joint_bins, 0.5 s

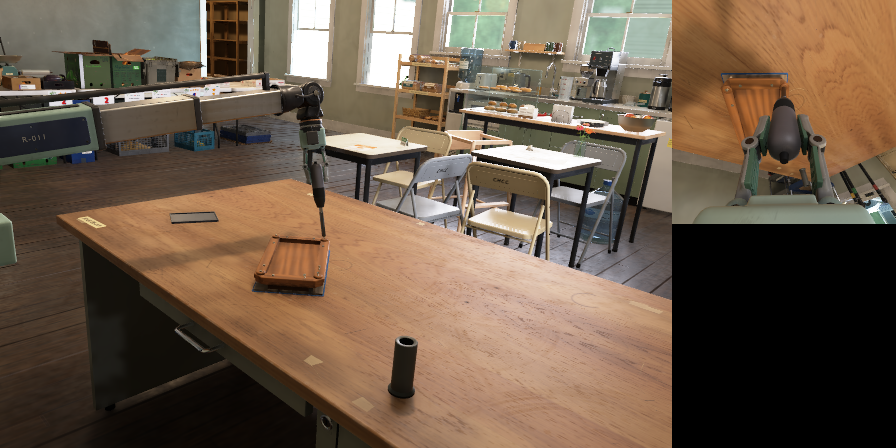R joints 8 96 213 213 -16 -95 123, 917 -178 213, -3 -27 -96, 75 -65 16, 34. Torso joints 610. Base. Camera -147 -1303 578, 68 66 -31, 71 -70 6

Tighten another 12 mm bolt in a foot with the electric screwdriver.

128 128 128 128 128 128 128 65 128 128 128 128
